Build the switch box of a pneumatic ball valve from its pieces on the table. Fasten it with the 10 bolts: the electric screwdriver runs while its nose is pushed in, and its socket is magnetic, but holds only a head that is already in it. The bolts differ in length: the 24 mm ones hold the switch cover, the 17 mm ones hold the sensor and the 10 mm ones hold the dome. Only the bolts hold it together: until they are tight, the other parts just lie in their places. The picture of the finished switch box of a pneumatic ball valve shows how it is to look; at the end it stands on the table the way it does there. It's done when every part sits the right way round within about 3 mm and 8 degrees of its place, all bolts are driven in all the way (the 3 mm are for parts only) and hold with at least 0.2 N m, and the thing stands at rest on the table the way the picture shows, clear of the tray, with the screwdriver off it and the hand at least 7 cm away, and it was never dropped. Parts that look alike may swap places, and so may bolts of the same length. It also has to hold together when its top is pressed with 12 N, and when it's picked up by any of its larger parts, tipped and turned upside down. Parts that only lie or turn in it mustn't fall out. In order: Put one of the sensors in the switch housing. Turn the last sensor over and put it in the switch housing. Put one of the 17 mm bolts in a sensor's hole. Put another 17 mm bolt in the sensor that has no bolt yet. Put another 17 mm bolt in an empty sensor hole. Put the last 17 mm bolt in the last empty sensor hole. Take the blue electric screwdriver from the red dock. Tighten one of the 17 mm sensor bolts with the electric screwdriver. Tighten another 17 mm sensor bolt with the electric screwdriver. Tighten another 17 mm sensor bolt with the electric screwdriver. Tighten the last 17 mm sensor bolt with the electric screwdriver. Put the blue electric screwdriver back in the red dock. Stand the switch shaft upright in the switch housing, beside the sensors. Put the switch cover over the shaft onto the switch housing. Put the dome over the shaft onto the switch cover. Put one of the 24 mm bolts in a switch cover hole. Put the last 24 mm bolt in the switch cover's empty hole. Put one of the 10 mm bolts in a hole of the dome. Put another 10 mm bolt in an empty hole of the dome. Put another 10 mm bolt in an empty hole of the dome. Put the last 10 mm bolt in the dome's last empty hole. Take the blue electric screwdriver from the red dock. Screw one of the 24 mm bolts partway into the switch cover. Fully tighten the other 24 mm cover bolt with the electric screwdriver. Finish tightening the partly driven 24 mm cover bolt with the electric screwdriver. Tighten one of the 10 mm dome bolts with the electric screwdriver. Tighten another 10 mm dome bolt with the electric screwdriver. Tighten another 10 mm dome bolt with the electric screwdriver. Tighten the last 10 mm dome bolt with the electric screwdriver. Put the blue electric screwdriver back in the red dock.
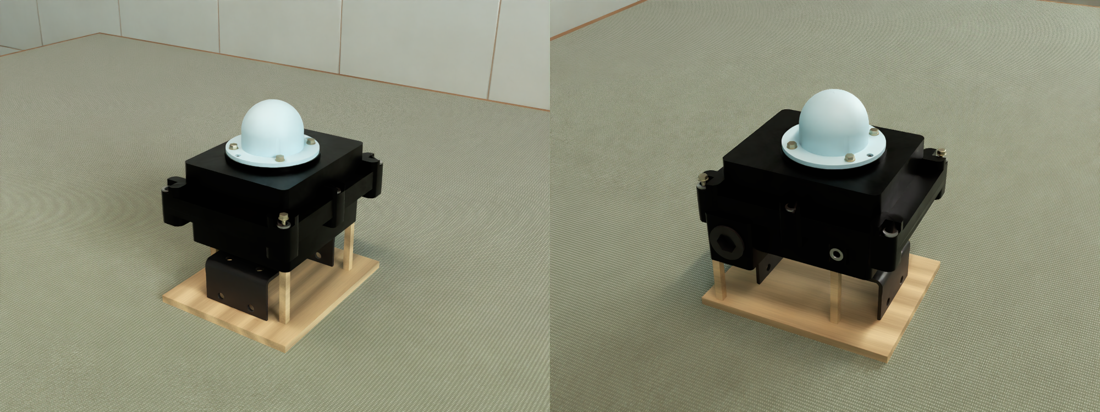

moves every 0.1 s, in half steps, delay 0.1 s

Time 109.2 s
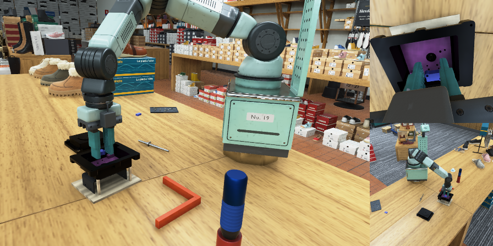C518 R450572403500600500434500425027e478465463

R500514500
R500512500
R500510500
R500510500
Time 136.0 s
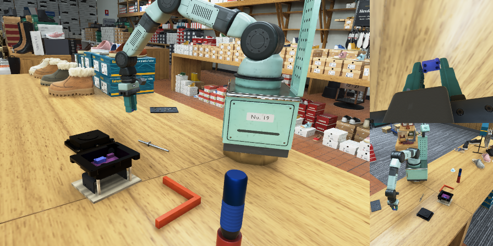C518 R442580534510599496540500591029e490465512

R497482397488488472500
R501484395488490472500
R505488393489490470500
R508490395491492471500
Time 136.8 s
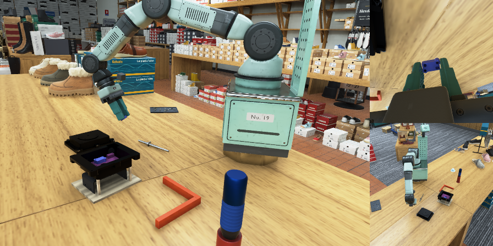C518 R445575490550585486528500596029e479472491

R532510400490496469500
R535512402490498469500
R539516407490500469500
R542520410492500467500
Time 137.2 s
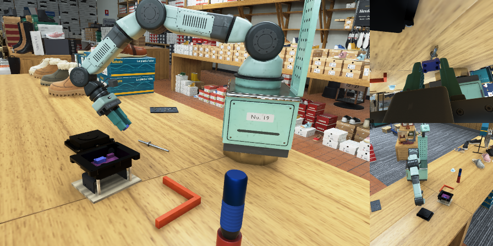C518 R452577469568571482525500597029e475481481

R547526410492500467500
R546532415492502470500
R543534430491504474500
R534532446492504480500
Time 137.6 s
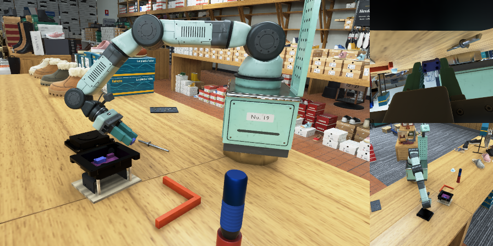C518 R462583451582552478526499597029e472495473

R525528461496502485500
R517522476497500490500
R507514490
R502508497
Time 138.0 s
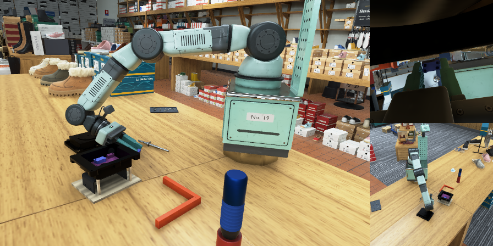C518 R467588444587543476527500596029e472505469

R498506499
R498504499500500500513
hold
hold
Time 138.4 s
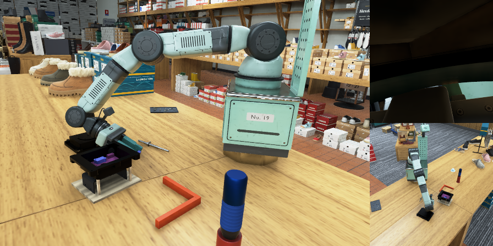C518 R466589444587543476527500596029e472507469

hold
hold
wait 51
R500498500
R500494500
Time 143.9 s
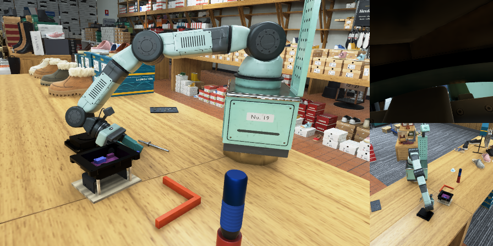C518 R466589444587543476527500596042e472507469

R500490500502500504500
R502490501503502510500
R503490500504500515500
R503492500507500522500
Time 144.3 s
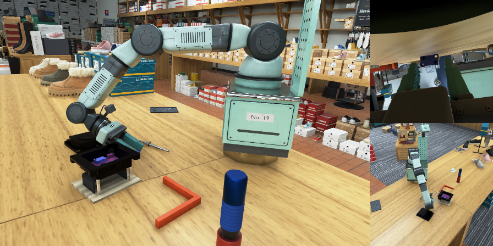C518 R467587444585548476527500596042e472502469

R503496500509500529500
R504500501510500531500
R504500498510500534500
R503500500510500534500
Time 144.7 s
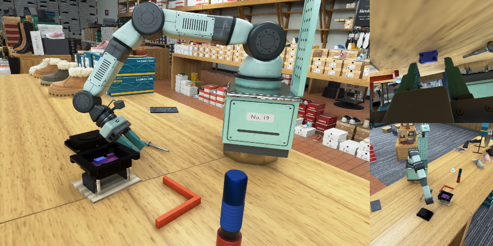C518 R468587444573565480527500596042e473486469

R503498500509500536500
R503500500510500534500
R501500498512500535500
R501500498512500535500
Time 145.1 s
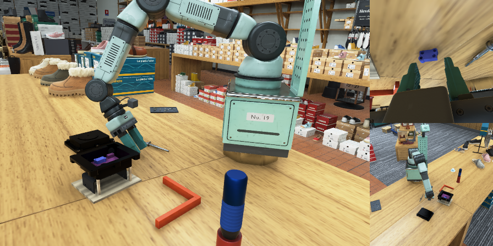C518 R468587443557581484527500596042e476470467

R501498498510500534500
R503498500510500534500
R503498500510500534500
R500496500510500534500
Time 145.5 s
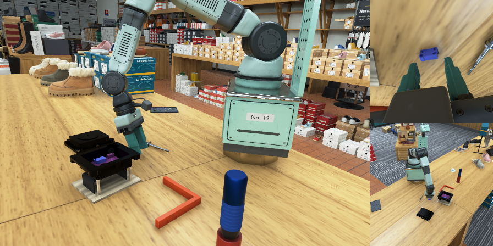C518 R469587443534594491527500596042e481458462

R500496500510500534500
R501496498512500535500
R503494500510500534500
R501494498510500534500
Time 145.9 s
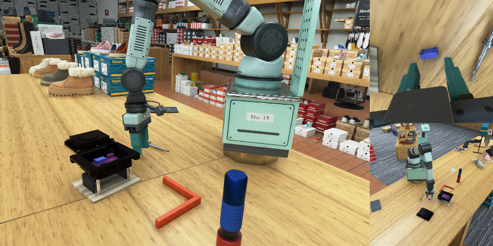C518 R469586443506600499527499596042e487450452

R500494500510500534500
R500494500510500534500
R500492500510500531500
R501492498509500526500
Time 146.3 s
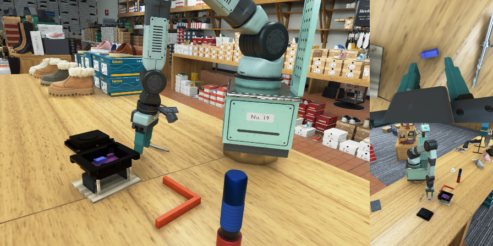C518 R469585443484599505527500596042e494447437

R502494501508500520500
R502496501504500515500
hold
R500500500500500503500
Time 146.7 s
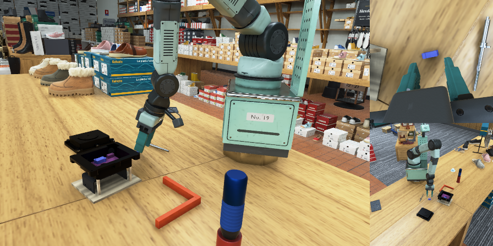C518 R469584443468594509527500596042e499448426

hold
hold
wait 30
R497504500
R496508499500498500500
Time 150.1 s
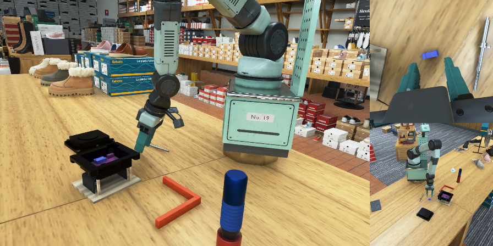C518 R469584443468594509527500596042e499448426

R494512501
R492516501500496500500
R490522503e487522494
R489522505500498500500
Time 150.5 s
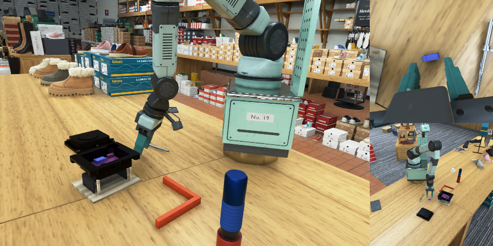C518 R468586443467594509526500597042e497451426

R490518503500498500500
R494516501
R497512500500498500500
R499508502
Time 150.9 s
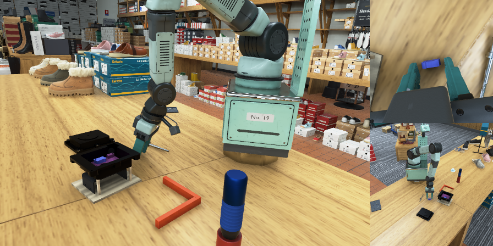C518 R466590444467594508524500597042e495455425

hold
R500502500
R500502500502500501497
hold
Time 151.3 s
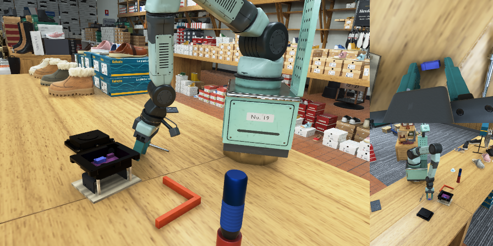C518 R466591444467594508524500597042e494456425

R500500500500500500500
R500500500500500500497
hold
R500500500500500500497
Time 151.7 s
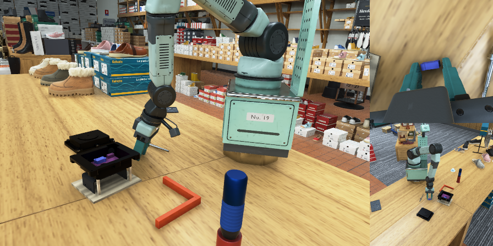C518 R466591444467594509524499597036e494456425

hold
R500500500500500500497
hold
R500500500500500500497
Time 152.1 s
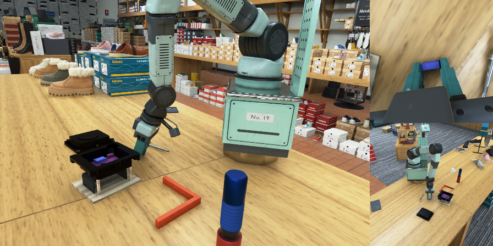C518 R466591444467594509524499597030e494456425

hold
hold
R500504500500500500497
hold
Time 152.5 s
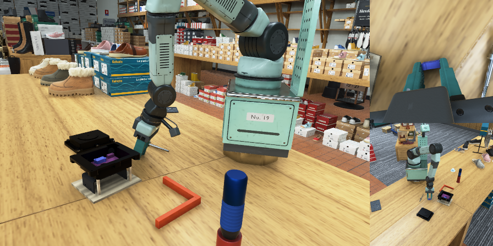C518 R466591444467594509524499597028e494456425

hold
hold
R500504500
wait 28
R500502500500500497500
R500500500
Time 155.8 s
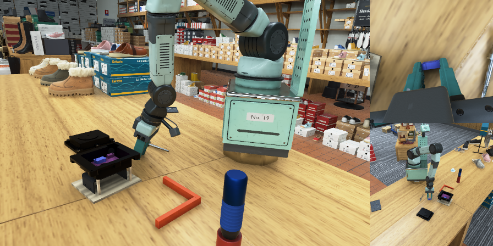C518 R466591444467594509524499597028e494456424

R497498500497500493500
R493494503496502488500
R490494503495502479500
R490498503492502473500
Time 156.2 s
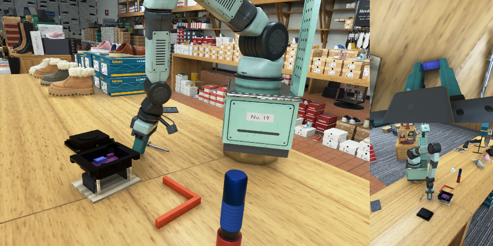C518 R465590444474596508525499597028e493454428

R493500503490502469500
R494500501490500466500
R497500500489500463500
R499500502489502463500
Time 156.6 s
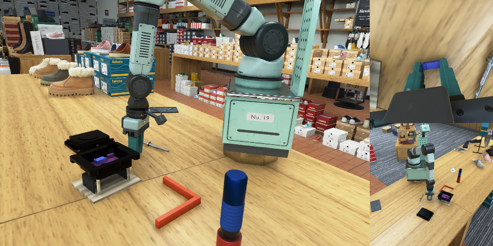C518 R464590444494600502525499597028e487452445

R500500500489502463500
R500500500489500463500
R500500500489500463500
R503500500488502465500
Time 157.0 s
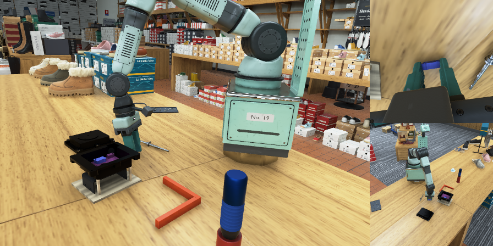C518 R464590444521598495526499597028e481458460

R503498500488502465500
R503498500489500463500
R501496498489500463500
R501496498489500463500
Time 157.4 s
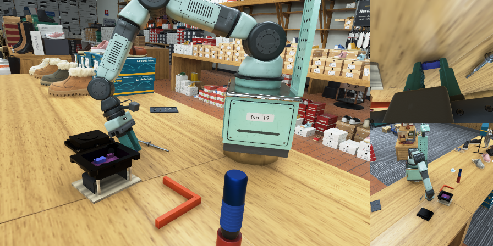C518 R464589444549586487526500597028e477468468

R501496498489500467500
R503498500490502469500
R502500501493502475500
R502502501496500482500
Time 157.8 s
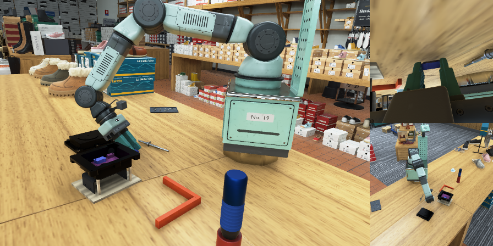C518 R464588444568571481527500596028e474481471

R500504500
R501508498500500497500
hold
R500504500500500500514
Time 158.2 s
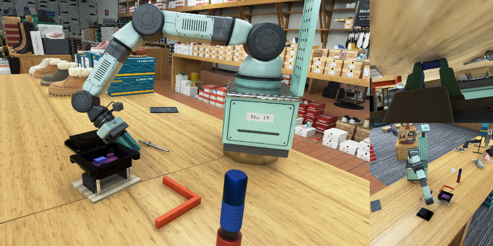C518 R464590444572567480527500596028e473488471

hold
R500502500
hold
hold
hold
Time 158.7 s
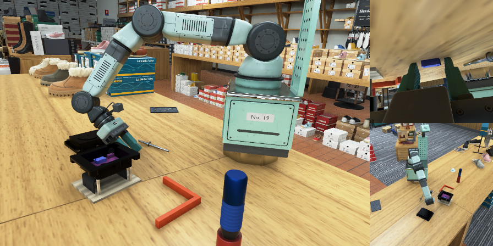C518 R464590444572567480527500596042e473488471

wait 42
R500498500
R500494500
R500492500499498502500
R500490500498494503500
R500488500496490509500
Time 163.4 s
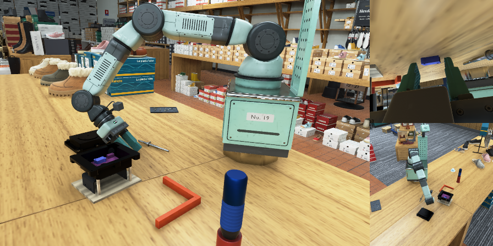C518 R464589444571567480526500596042e473487471

R499490502492486514500
R499492502490482517503
R498496499491478520500
R500498500489474522500
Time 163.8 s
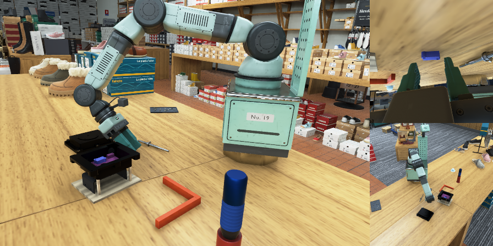C518 R464587444566574484514509599043e474481471

R499498502489472522497
R499498502489472522500
R500498500489472522500
R500498500489472519500
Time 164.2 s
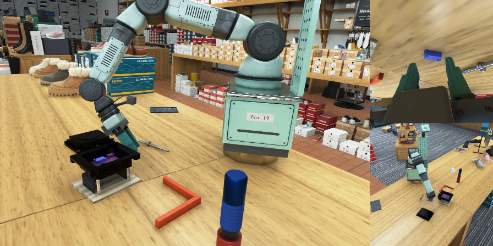C518 R464587445556583490492517598042e475474471

R497498500491472520497
R497498500491472520500
R497496500492470519500
R499498502492470519497
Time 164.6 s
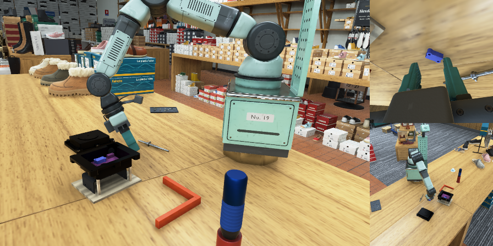C518 R464586445545589494469522593039e477467471

R500498500492470519500
R500498500493470517500
R498496499494470518500
R500496500494468518500
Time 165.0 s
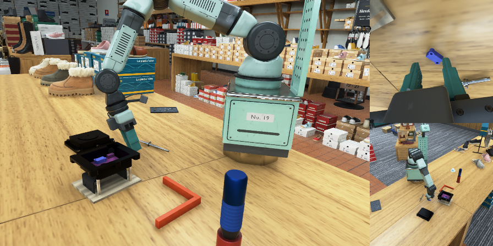C518 R463586445533594498446521582036e479462471

R499496502493468517500
R500498500494468515497
R498496499496468517500
R498496499496470517500
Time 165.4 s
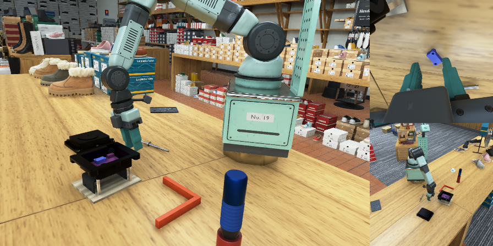C518 R463585445522598500426517565036e481457470

R498496499496468517500
R498496499497468515500
R498496499498468516500
R500496500498470516500
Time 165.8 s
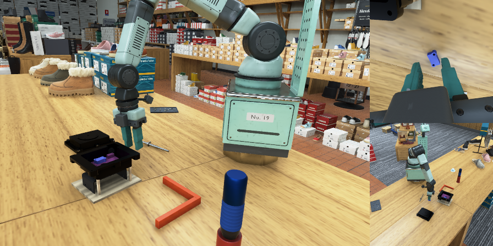C518 R463584444510600501411509546033e484453468

R500496500498474513500
R497496500499480509503
R498498499500486507500
R500500500499492504497
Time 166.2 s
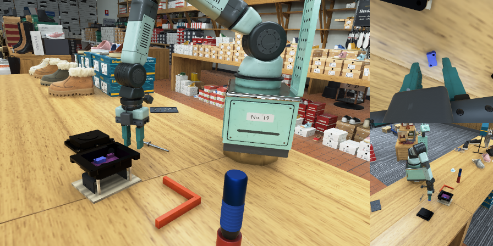C518 R462584444501600500404501529036e486449464

hold
hold
hold
hold
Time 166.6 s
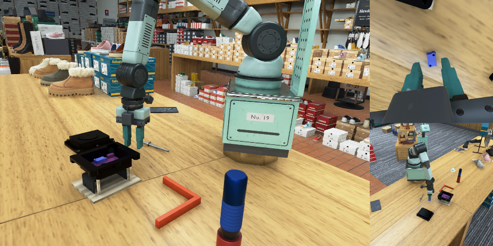C518 R463584444500600500404500527033e486449463

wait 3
R500500500500500500503
hold
R500500500500500500497
hold
hold
